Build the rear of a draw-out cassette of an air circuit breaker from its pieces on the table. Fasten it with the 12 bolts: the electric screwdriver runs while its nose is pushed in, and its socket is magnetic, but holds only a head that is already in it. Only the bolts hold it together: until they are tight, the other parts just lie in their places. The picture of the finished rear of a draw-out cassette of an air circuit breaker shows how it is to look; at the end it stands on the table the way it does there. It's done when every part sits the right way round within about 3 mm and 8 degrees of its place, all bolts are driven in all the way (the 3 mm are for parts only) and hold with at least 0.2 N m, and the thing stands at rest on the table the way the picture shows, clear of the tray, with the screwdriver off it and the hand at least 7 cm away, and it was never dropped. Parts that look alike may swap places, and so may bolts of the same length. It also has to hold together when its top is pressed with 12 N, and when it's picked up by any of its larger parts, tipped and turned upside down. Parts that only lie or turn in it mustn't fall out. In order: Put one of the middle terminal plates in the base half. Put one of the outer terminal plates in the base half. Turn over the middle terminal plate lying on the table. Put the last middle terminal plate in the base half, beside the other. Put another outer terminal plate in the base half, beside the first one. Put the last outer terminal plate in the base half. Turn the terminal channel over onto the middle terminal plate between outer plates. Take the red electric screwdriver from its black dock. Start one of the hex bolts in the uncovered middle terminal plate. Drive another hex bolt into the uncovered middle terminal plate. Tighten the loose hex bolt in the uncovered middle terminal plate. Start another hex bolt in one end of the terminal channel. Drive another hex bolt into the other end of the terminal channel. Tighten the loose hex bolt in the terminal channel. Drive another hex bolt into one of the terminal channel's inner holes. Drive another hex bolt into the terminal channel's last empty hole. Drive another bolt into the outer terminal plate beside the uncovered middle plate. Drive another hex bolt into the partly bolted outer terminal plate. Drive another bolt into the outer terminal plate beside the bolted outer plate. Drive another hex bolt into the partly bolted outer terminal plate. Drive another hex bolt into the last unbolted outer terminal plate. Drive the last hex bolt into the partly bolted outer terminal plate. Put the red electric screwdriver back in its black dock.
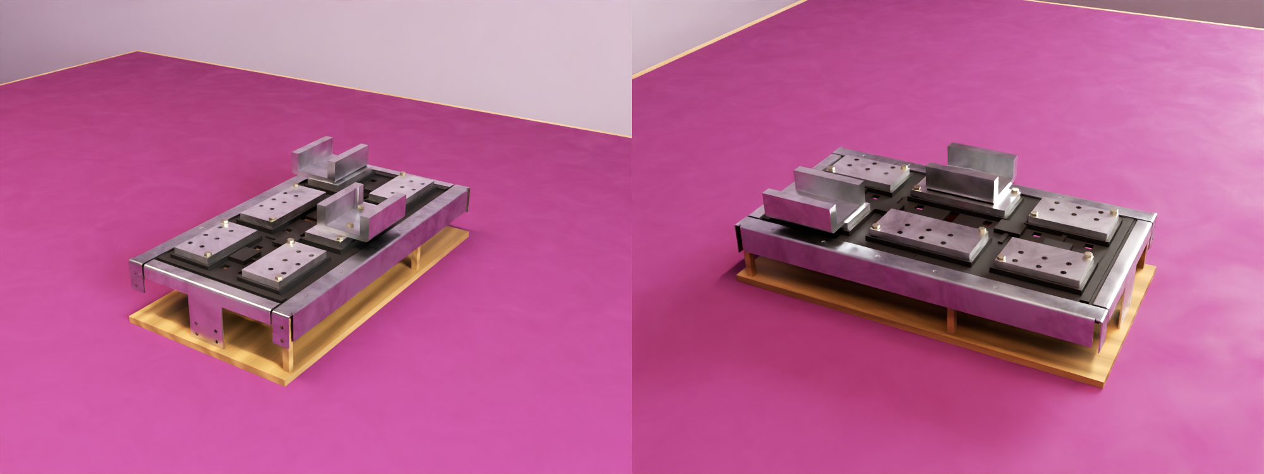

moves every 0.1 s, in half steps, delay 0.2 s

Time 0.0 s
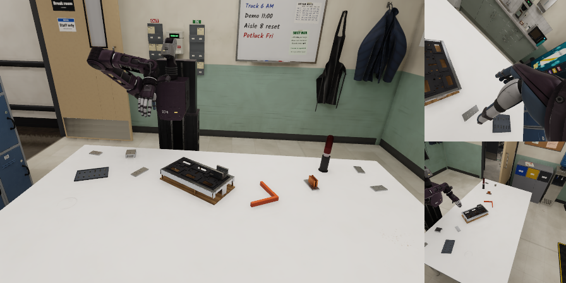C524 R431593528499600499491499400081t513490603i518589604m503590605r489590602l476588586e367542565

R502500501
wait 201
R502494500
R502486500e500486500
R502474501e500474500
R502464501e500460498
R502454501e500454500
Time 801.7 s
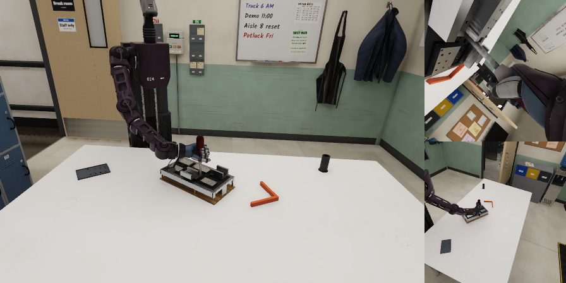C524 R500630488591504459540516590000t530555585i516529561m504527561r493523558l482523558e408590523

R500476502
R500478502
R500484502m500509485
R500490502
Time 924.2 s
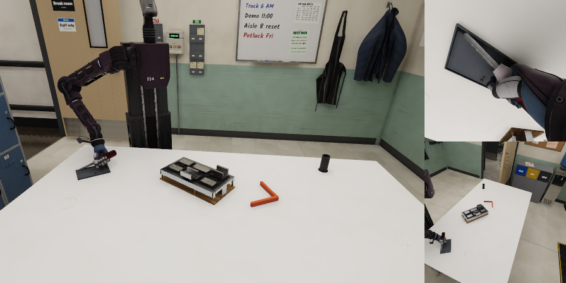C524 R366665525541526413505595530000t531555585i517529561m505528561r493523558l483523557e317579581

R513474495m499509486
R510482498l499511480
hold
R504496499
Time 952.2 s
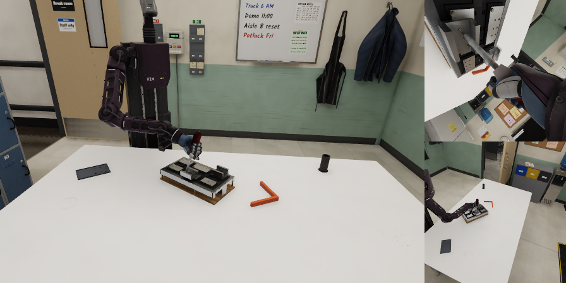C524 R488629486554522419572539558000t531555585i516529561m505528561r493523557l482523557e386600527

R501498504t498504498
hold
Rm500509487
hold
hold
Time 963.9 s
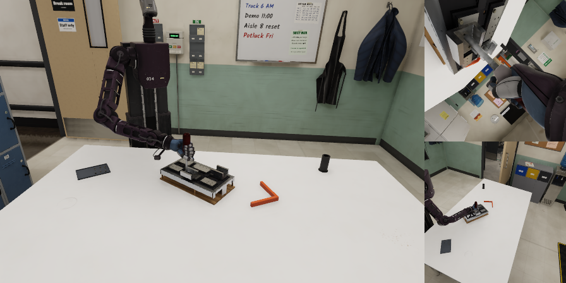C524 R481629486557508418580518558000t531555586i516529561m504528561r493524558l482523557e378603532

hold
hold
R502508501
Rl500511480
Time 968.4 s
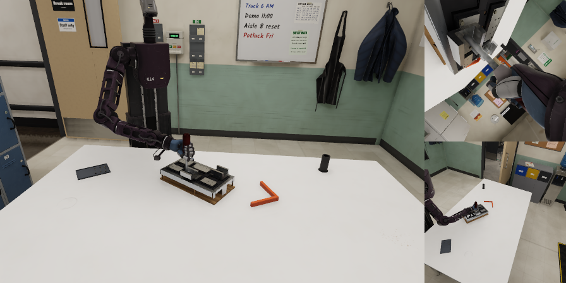C524 R481629486557508418580518558000t531555585i517529560m505528561r493524558l483524557e378603532

R500488502t498504498
Ri501510485
hold
hold
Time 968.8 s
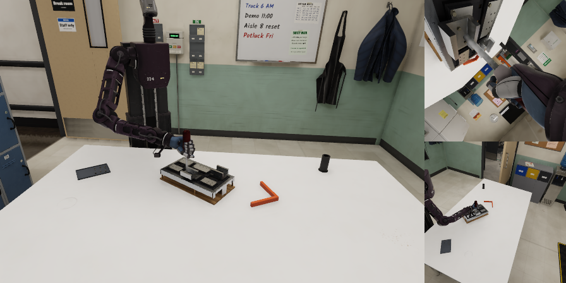C524 R481626486557507418580518558000t531555585i517529560m504528561r493524558l482524557e378603532

Rl498511480
hold
Rm500509486r498512489
Rt497505498
hold
Rl499511480
hold
hold
hold
Rm501509486
hold
Ri502510486
Rt498505496
hold
hold
Rm500508485
hold
Rt498504498
Rr499512488
hold
Rm499509486
Rl500511480
hold
Rr498512489
Rl499511480
hold
hold
Rt498503498
Rm500509485
hold
hold
hold
hold
hold
hold
hold
Rm501509486
Rl498511480
Ri501510486
hold
Rt499504498
hold
Rm500509486l499511480
hold
hold
hold
Rt498504498m499509485
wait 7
Ri502510486m500509486
hold
hold
hold
hold
hold
hold
Rm501509485l500511480
hold
Rr499513489
hold
Rl499511480
Rt498503498
Rt498501500i501510486m500509486
Rt498500500
hold
Rm499509486r498512489
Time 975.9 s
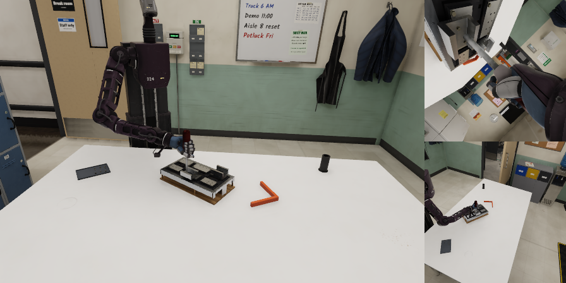C524 R481626486557507418580518558000t531554586i516529560m505528561r493524558l483524557e377603532

hold
hold
hold
Rl498511480
hold
hold
hold
Rl499511480
hold
Rm500509485
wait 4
Rm501509485
hold
hold
R500492502
R501482504
R501466504
R501454504m500509485
R500450502
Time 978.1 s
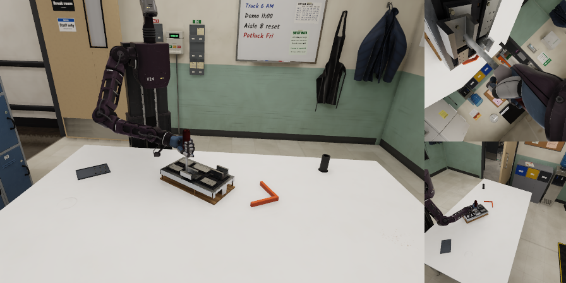C524 R481624486557507418580518558000t530554586i516529560m505528561r493524558l482523556e377603532

R500458502
R500474502
Rl500511480
hold
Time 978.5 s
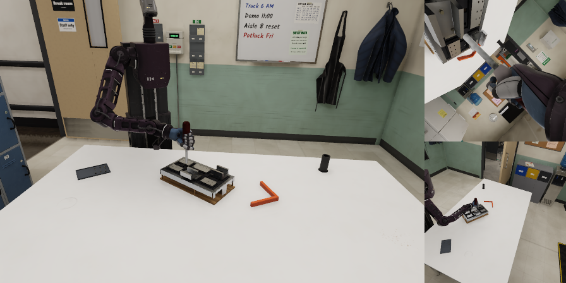C524 R481616486557507418580518558000t530554586i516529560m505528561r493524558l482523556e376601530

Ri502510487m499509485
hold
Rl499511480
R501496504 B499500501
B492499506
B479497514
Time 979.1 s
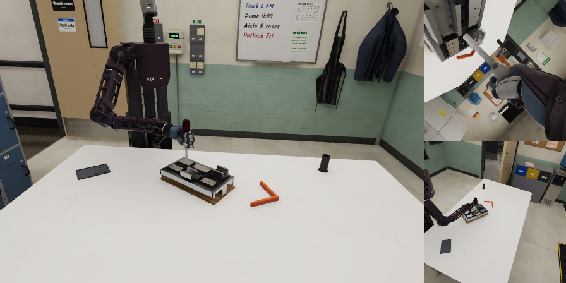C524 R481614486557507418580518558000t530554586i517529560m504528561r493524558l483524557e375601530

B464495523
B452493531
B444491537
Rm500509485 B440490540
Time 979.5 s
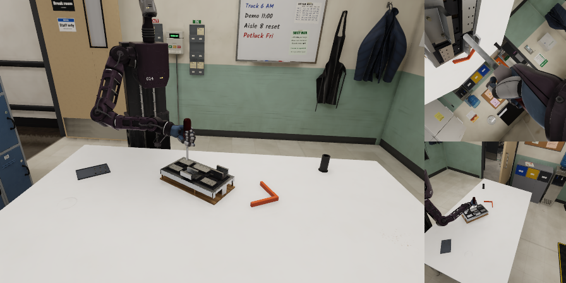C524 R482615494560507421577518561000t530554586i517529560m504528561r493524558l483524556e374601535

B439490541
B442491539
B449492534
Rl498511480 B458494528
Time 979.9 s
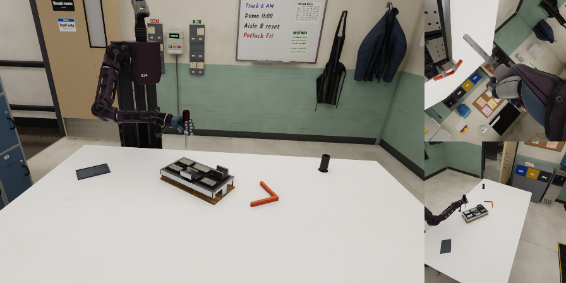C524 R479614524569507428570518569000t530554586i517529560m504528561r493524558l483524556e368601551

B471496520
R505502497 B486498510
hold
Rm501509485
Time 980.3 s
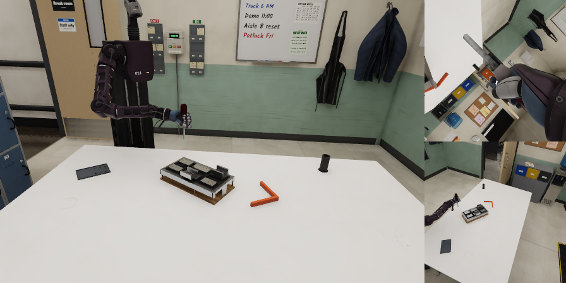C524 R475614545575507434564518574000t530554586i517529560m504528561r493524558l482523556e363601562

Rl499511480
hold
hold
Ri501510486
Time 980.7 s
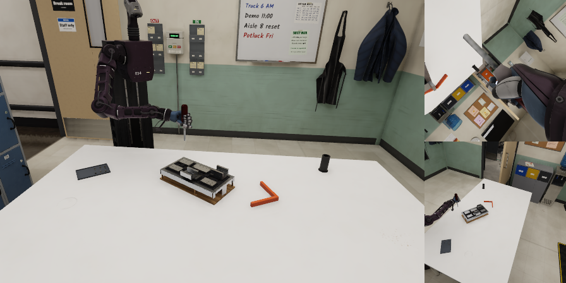C524 R476615545575507434564518575000t530554586i517529560m505528561r493524558l482523556e363601562

hold
Rm500509486
Rr499512488
hold
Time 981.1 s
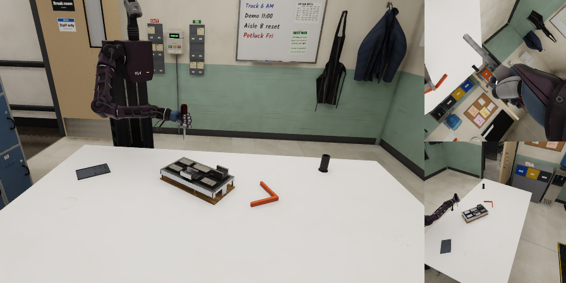C524 R476614545575507434564518575000t530554586i516529560m505528561r493524558l482523556e363601562

hold
Rm499509485
hold
hold
Ri501510487
Rr498512489
hold
hold
hold
Rl500511480
Rm500509486
hold
hold
Rl499511480
hold
hold
Ri502510487m501509485
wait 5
Rm500509485
hold
hold
Rl498511480
Rm499509485
hold
hold
Ri501510487
Rl499511480
hold
hold
hold
hold
Rm500509485
Rr499513489
hold
hold
R493502506498498500500
R485506508496494499500
R473512508491490496500
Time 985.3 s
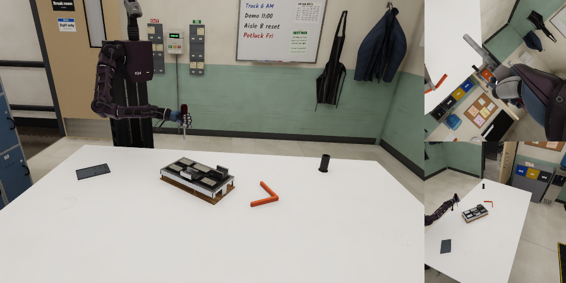C524 R476614545575507434564518575000t530554586i516529560m504528561r493524558l482523556e363601562

R461514507486488495500m501509485
R447520511482484494500
R439524510478480493500
R432530510475476490500r498512489
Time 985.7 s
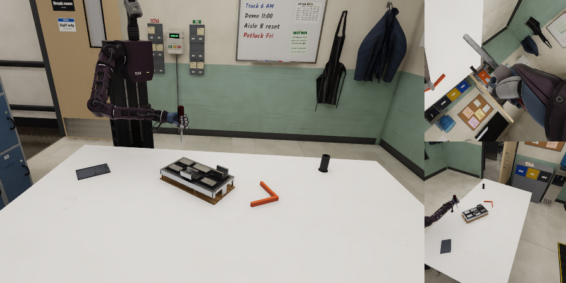C524 R471617546579501439560522577000t530554586i516529560m505528561r493524558l482523556e357599560

R430534506475474490500l500511480
R423536506473474492500
R419536507471474492500m500509486
R418534511470476495500
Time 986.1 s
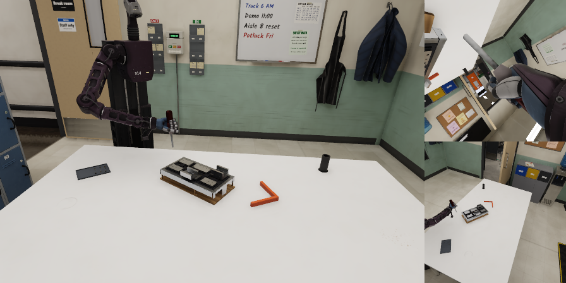C524 R458622548587486452550531581000t530554586i516529560m505528561r493524558l482523556e347593557

R421530513469478499500l499511480
R421532515468478503500m499509485
R420536517468480505500
R423536514468480505500
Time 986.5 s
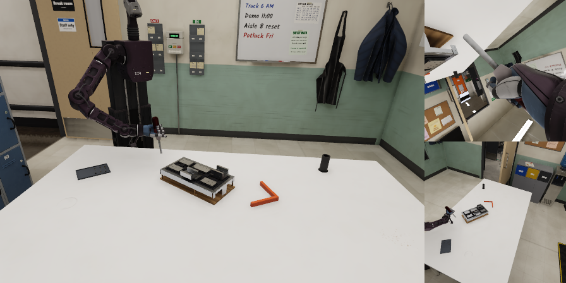C524 R441629550592475471538546580000t530554586i516529560m505528561r493524558l483524556e338589556

R425536512466480506500
R428536509467480508500
R429534511468480512500
R429528511471482515500
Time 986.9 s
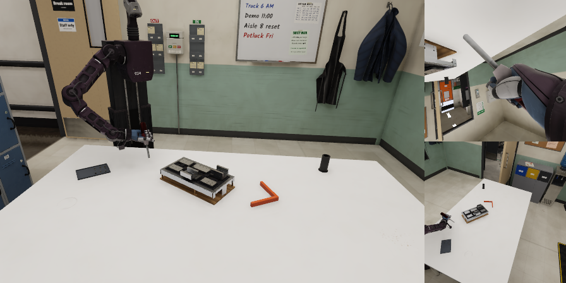C524 R425637553596473491525564572000t530554586i516529560m504528561r493524558l483524556e331585556

R427524511472482519500
R429520511473482523500
R430520508473482523500l498511480e473454492
R432520510475484522500
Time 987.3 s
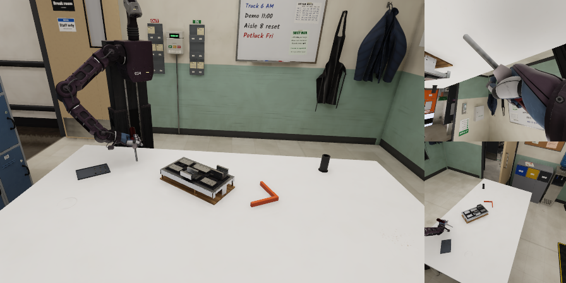C524 R410643556598482508510580559000t530554586i516529560m504528561r493524558l483524556e324580556

R435520511475484524500
R435520513475484524500
R439522512475482524500m500509486
R443522511478482528500l499511480
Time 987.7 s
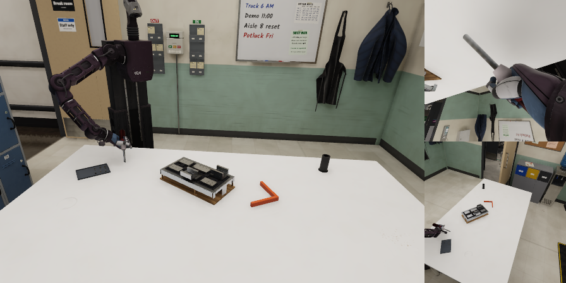C524 R395649558598500522490590543000t530554586i516529560m504528561r493524558l482523556e319571555

R447520512480482529500
R449518510480480529500
R449516510482480529500
R448516508483480531500
